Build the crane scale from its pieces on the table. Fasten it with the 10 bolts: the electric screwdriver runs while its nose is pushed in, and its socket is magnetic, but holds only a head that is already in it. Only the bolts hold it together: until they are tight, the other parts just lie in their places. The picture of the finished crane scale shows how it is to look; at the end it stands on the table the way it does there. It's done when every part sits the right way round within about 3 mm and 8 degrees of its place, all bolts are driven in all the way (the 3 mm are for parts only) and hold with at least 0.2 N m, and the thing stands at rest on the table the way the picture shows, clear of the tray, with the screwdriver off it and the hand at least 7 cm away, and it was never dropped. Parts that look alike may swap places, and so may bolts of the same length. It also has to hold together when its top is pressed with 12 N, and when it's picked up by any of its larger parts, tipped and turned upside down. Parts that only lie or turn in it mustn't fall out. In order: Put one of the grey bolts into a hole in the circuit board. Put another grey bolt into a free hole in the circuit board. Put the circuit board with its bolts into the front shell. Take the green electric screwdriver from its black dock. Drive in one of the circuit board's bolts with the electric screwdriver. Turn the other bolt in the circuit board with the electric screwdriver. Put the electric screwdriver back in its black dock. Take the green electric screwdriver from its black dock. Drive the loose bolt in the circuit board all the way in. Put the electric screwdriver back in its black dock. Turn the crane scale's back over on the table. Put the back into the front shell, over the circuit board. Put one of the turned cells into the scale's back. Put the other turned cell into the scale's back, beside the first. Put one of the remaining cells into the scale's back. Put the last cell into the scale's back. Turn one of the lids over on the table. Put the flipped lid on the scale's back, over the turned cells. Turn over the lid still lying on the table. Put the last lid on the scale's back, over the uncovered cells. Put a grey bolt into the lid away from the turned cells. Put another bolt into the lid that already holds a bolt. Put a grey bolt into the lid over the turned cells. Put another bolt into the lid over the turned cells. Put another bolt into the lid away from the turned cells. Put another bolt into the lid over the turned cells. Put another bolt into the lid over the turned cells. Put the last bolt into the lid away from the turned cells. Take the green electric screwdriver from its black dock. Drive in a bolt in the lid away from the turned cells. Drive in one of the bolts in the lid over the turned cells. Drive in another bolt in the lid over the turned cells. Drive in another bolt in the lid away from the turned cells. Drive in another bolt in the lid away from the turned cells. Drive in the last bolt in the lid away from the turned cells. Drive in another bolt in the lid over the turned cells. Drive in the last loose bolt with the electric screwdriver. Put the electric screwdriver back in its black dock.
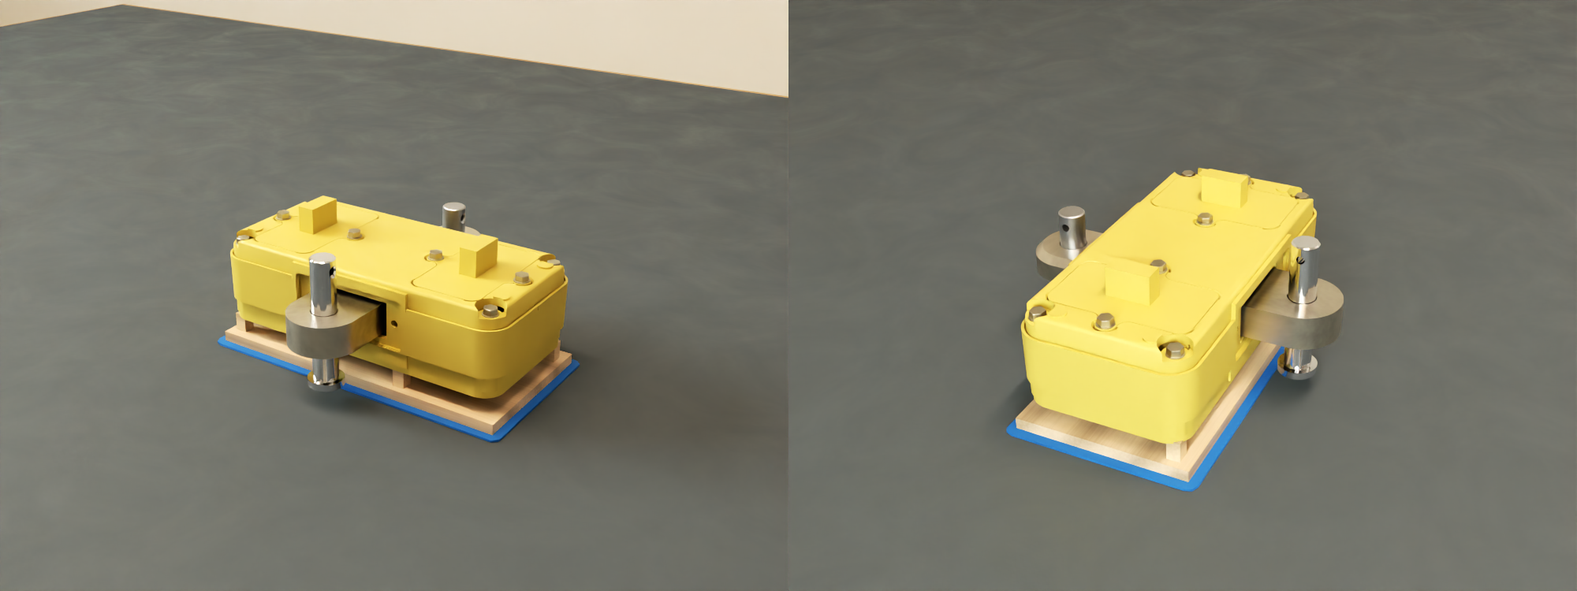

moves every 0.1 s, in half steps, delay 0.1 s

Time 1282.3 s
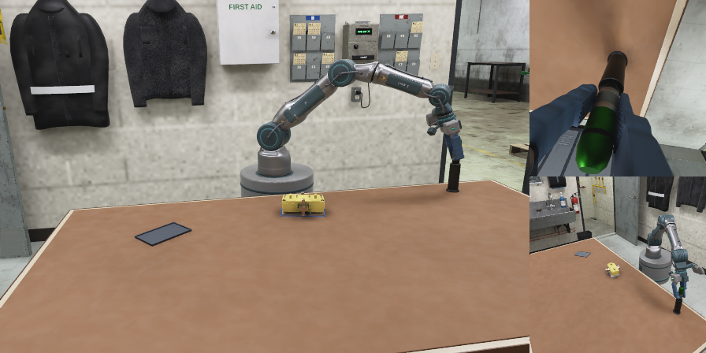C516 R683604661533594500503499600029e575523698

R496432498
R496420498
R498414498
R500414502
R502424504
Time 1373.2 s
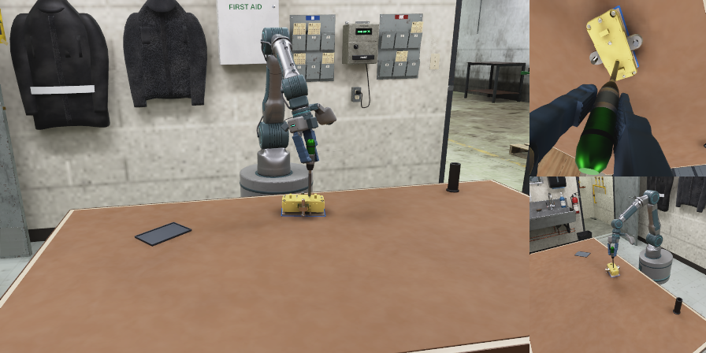C516 R539593607523595478567500574029e509492706

R496502506
R494502504
R494504504504500500500
R494504502
R496504502
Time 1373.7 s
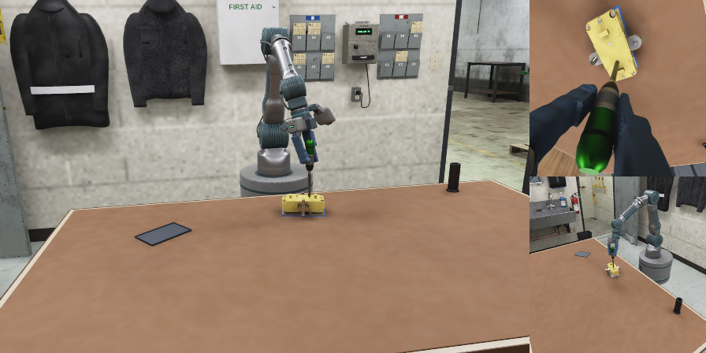C516 R538593607525594479567499574029e509492706

R500504502
hold
R500504504
hold
hold
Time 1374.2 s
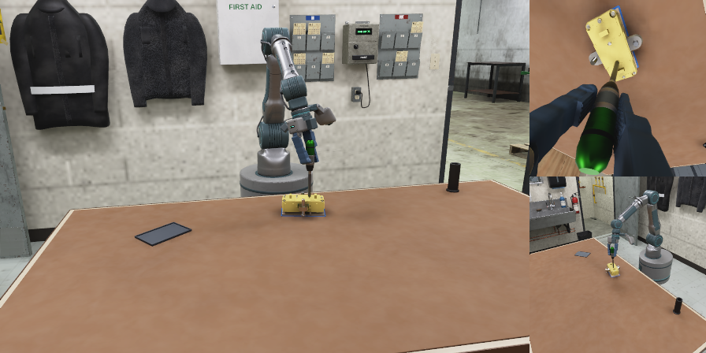C516 R539593607524595479567499574029e509492706

hold
hold
R498504504
R498506504
R498508504
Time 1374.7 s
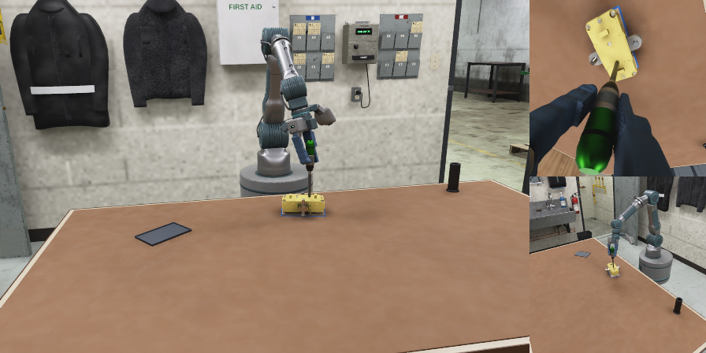C516 R539594607524595479567499574029e509492706

R498508504
R500508504
hold
R498508504
R498508504
